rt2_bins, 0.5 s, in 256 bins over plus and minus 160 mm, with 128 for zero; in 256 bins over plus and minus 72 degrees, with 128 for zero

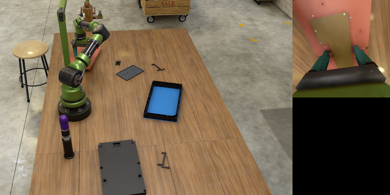R 38 517 790, 1 -2 -100, -96 28 -2, 78. Camera 143 -1389 1902, 13 78 -61, 99 -14 3

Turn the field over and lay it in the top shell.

0 128 128 128 128 128 128 102
